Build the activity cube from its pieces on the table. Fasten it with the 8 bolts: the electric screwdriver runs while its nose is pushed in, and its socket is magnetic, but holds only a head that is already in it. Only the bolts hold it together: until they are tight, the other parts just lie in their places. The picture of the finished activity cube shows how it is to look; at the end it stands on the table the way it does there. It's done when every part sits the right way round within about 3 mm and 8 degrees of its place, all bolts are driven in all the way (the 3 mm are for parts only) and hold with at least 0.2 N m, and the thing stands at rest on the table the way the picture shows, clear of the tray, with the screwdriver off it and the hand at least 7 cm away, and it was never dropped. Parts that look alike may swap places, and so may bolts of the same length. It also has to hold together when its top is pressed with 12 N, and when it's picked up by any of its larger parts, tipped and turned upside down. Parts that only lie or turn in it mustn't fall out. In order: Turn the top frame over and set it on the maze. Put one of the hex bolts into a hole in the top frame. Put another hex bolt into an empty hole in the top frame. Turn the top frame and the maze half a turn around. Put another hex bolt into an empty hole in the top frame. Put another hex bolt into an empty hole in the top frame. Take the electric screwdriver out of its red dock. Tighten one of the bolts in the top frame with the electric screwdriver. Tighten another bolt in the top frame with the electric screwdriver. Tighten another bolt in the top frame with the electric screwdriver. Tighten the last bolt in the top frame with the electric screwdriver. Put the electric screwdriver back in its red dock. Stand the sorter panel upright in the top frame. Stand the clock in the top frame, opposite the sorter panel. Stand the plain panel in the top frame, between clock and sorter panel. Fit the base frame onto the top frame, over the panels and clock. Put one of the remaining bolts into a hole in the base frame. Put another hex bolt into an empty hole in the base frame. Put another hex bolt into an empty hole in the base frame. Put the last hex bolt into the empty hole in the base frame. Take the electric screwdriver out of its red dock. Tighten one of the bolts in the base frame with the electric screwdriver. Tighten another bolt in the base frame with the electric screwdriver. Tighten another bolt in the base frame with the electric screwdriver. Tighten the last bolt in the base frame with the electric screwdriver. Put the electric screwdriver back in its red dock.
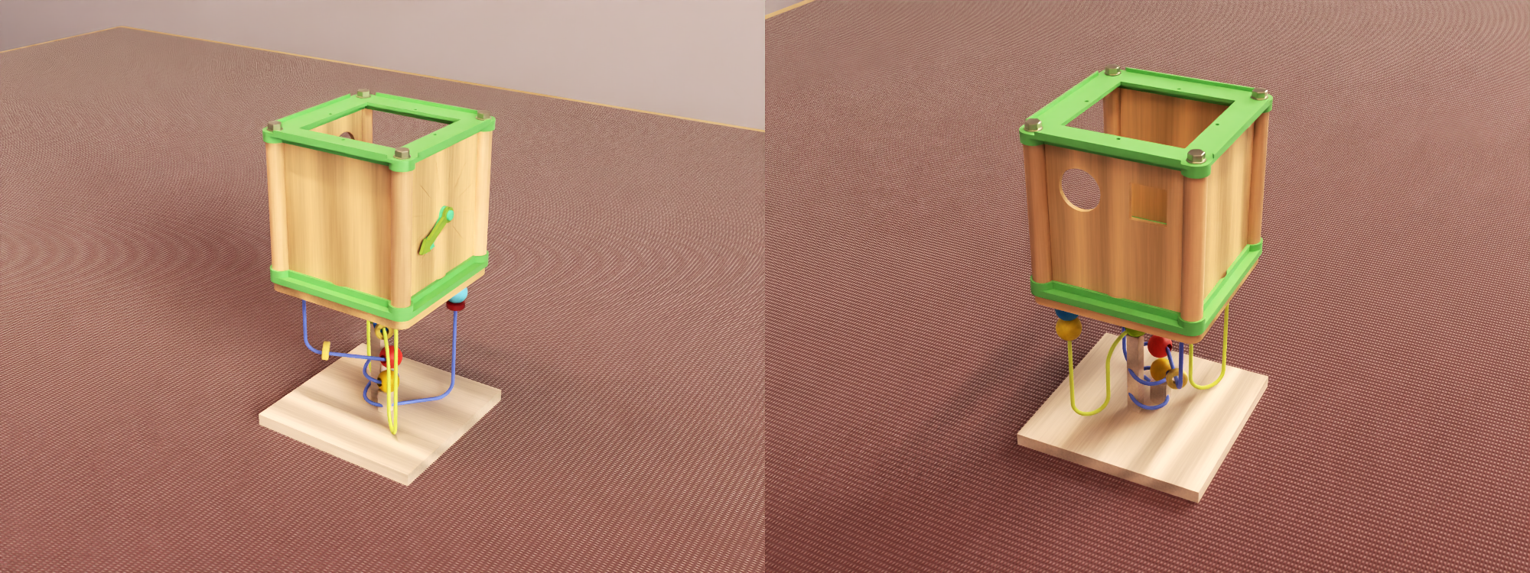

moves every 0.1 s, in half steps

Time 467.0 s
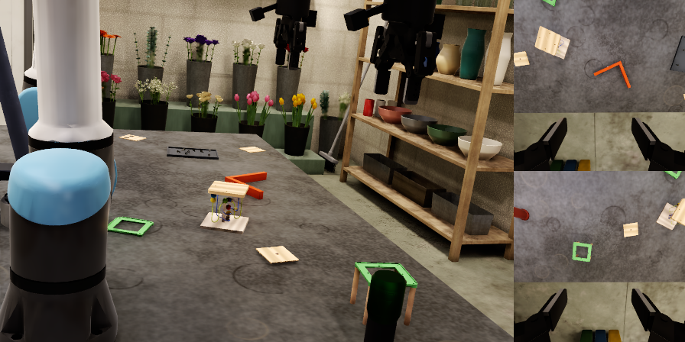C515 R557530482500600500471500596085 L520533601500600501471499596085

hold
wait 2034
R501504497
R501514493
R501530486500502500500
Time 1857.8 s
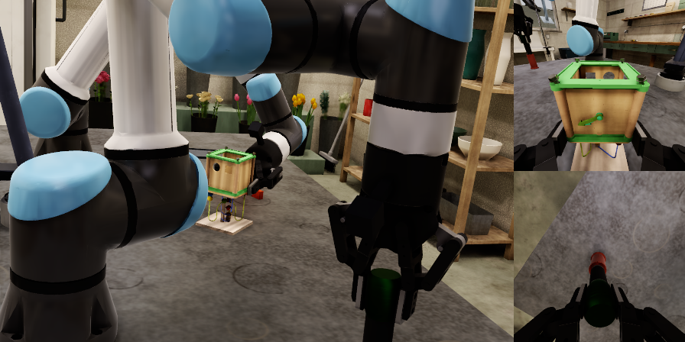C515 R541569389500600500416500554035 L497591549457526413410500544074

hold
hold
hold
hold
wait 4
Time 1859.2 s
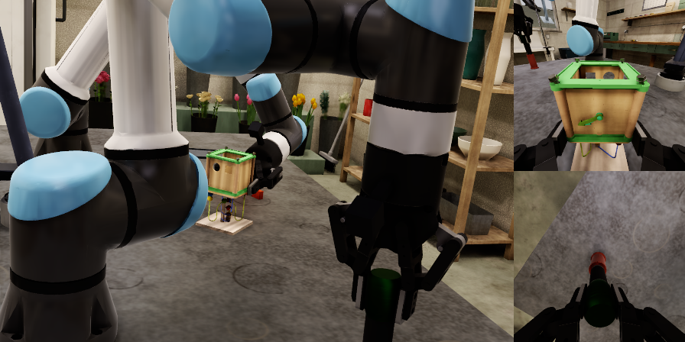C515 R541569389500600500416500554035 L497591549457526413410500544074

hold
hold
hold
hold
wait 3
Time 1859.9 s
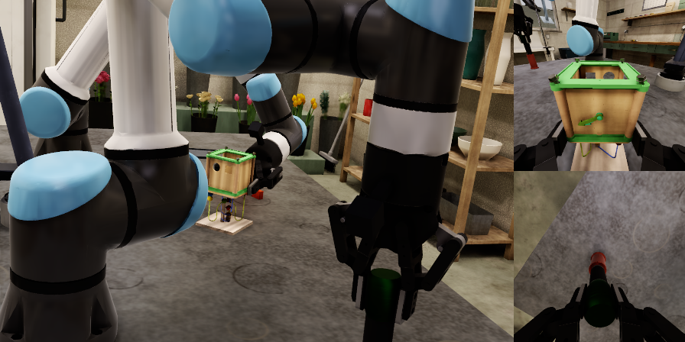C515 R541569389500600500416500554035 L497591549457526413410500544074

R500498500
R500488500
R498474501
R500450500
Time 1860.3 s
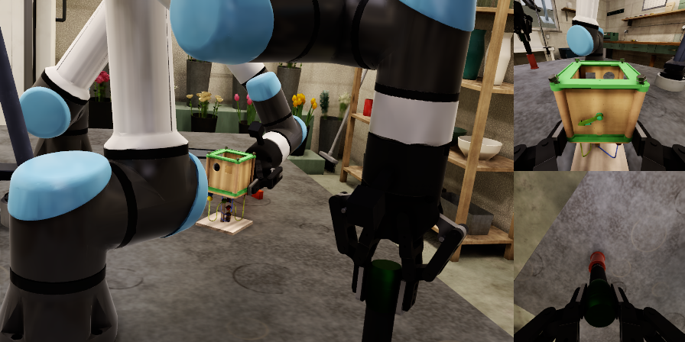C515 R541567389500600500416500554035 L497591549457526413410500544074

R500430500
R500416500
R499412503
R495414516500494500500
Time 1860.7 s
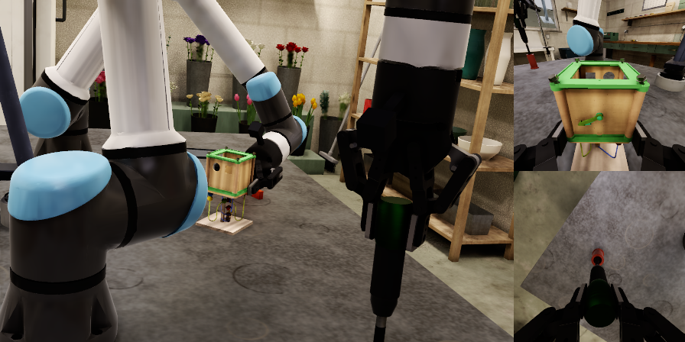C515 R540548390500600500416500554035 L497591549457526413410500544074

R489428533501488502500
R479444554501480502500
R473456576500472500500
R469466590500466500500
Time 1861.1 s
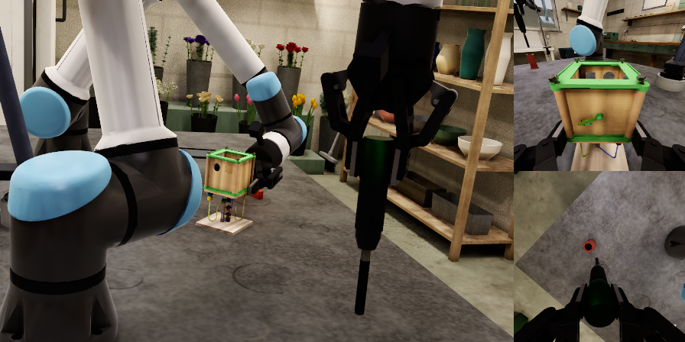C515 R536537403500600500408500539035 L497591549457526413410500544074

R466470598500464500500
R466472598500464500500
R466472600503464501500
R463474600503464501500
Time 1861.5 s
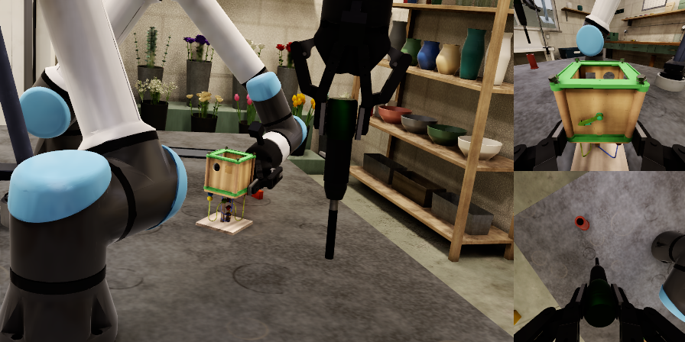C515 R528531425500600500401500512035 L497591549457526413410500544074

R461478601503464501500
R462482598501464502500
R459482601501462502500
R458480600502464499500
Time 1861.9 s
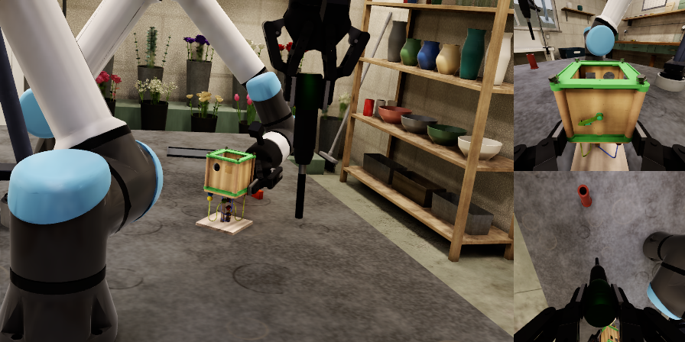C515 R520527446499600499401499485035 L497591549457526413410500544074

R458478600502464499500
R462480602503462501500
R465486599503464501500
R465486599503464501500
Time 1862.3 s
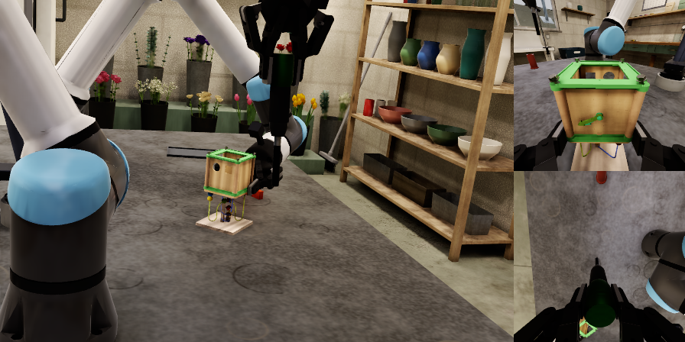C515 R511523468500600499409500459035 L497591549457526413410500544074

R461484601503464501500
R459484601503464501500
R462484602503464501500
R462488602503464501500
